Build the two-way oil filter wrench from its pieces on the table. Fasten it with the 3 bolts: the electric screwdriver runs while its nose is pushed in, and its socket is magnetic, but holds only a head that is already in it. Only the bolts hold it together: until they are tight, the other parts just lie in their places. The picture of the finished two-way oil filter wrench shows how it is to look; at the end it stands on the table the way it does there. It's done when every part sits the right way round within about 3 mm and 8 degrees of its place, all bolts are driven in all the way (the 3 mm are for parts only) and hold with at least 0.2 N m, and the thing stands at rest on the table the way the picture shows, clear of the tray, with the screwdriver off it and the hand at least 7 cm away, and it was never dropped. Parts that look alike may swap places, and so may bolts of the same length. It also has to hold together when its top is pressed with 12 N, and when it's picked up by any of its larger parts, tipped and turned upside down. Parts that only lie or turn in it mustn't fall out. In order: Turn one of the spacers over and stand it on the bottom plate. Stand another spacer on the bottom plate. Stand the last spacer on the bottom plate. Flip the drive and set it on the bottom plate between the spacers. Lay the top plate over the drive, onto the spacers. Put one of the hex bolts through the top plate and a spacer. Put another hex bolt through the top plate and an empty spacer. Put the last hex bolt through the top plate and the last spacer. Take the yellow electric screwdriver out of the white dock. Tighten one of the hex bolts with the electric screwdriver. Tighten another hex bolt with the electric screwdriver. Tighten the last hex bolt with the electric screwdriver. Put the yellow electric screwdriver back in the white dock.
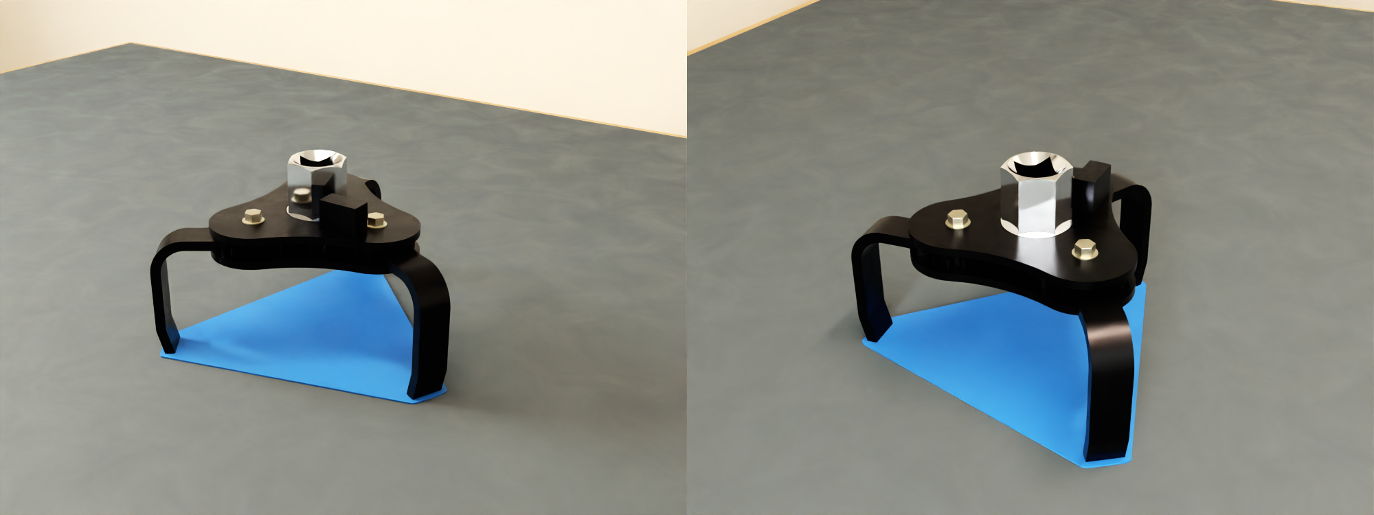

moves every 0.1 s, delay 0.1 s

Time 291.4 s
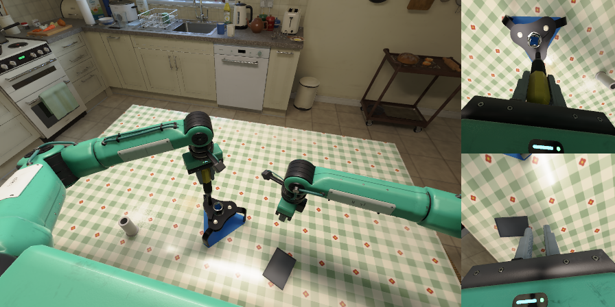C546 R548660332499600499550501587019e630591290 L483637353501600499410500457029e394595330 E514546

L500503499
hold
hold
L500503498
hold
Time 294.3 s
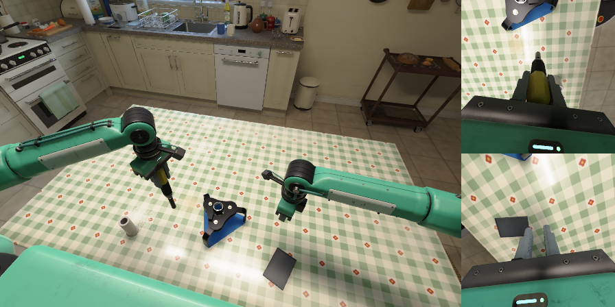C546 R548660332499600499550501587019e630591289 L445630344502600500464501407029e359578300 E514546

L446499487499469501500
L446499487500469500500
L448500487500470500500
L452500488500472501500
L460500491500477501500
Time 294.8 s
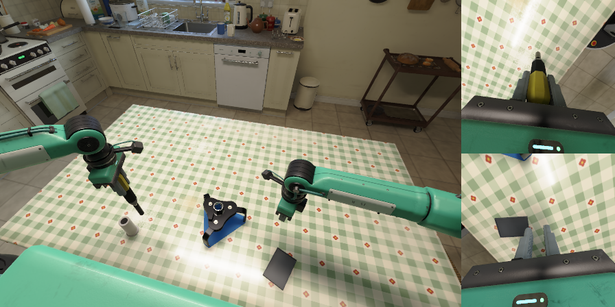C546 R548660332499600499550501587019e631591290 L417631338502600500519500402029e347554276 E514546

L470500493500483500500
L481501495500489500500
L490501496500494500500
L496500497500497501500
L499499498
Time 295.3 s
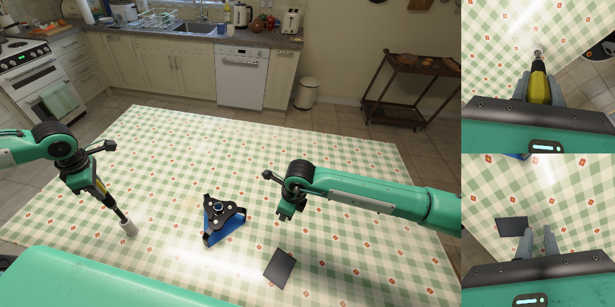C546 R549660332499600499550501587019e631591290 L405632336502600501542500409029e346546269 E514546

hold
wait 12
L501499499
L500501499
L500508499
L501517499
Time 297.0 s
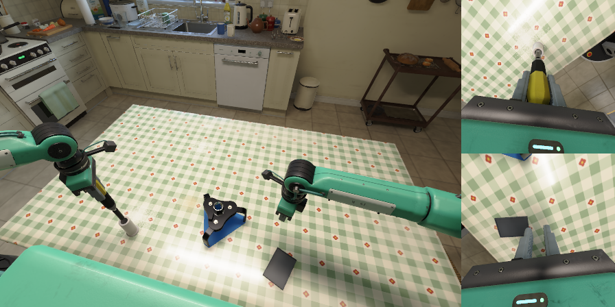C546 R548660332499600499550501587019e631591290 L405633336501600501542500409029e346547269 E514546

L501525498
L501529498
L501530498
L501529498
L500524498
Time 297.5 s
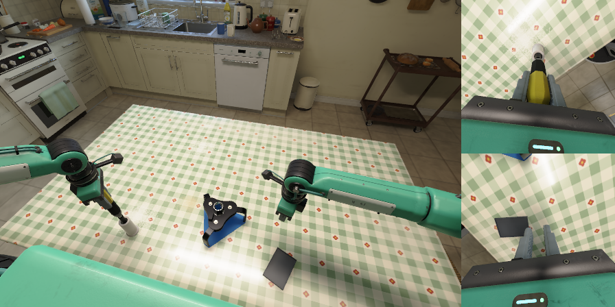C546 R548660332499600499550501587019e631591289 L405648336501600501542500409029e347553275 E514546

L500518498
L501512499
L501510499
L501507499
L501505499
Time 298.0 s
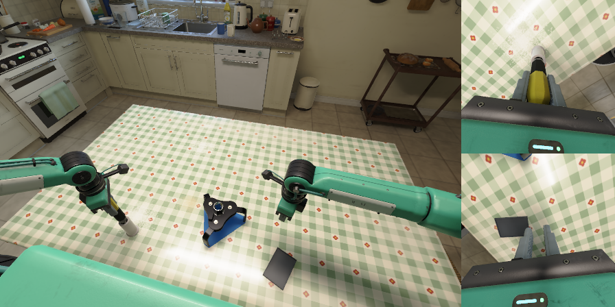C546 R548660332499600499550501587019e631591289 L405657336501600501542500409029e347557277 E514546

L501502499500500500517
hold
L500499499
hold
hold
hold
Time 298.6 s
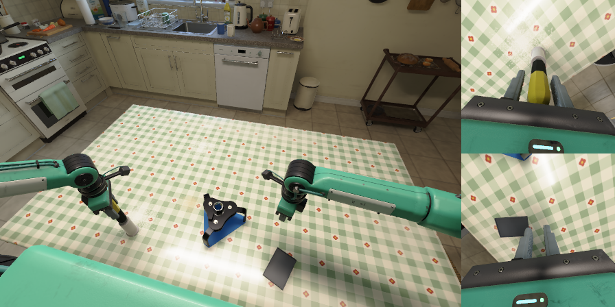C546 R548660332499600499550501587019e631591290 L405659336501600501542500409046e347557278 E514546

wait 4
L500498498
L499496498
L496493497
L492487495
L488482492
L483476489
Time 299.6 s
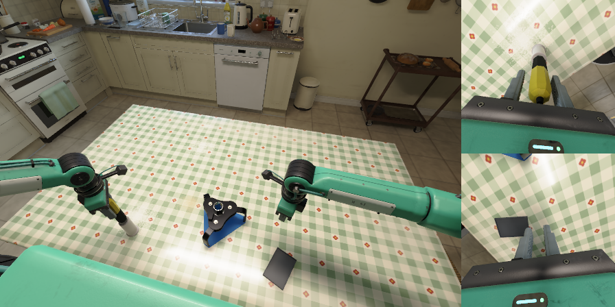C546 R548660332499600499550501587019e631591289 L402655335501600501542500409046e347552274 E514546

L480473488e498473477
L480472489
L483476491
L488483493
L493490496
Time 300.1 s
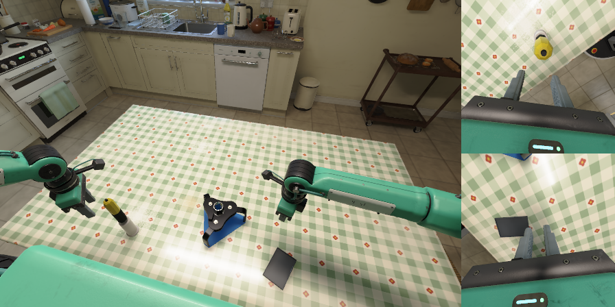C546 R549660332499600499550501587019e631591290 L392643330501600501542500409046e347539263 E514546

hold
hold
hold
hold
hold
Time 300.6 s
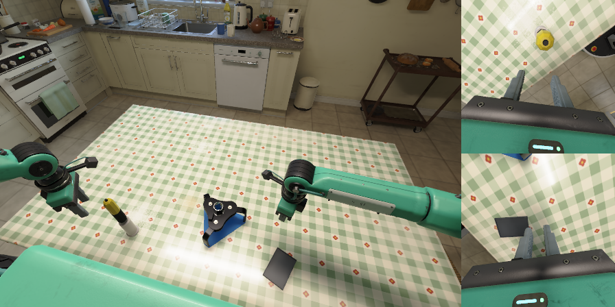C546 R548660332499600499550501587019e631591290 L391642330501600501542500409046e347538262 E514546

hold
hold
hold
hold
hold
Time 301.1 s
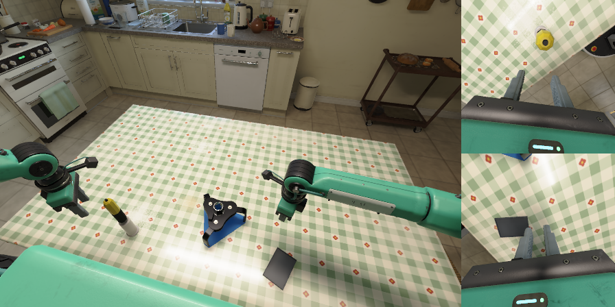C546 R548660332499600499550501587019e631591290 L391642330501600501542500409046e347538262 E514546

done
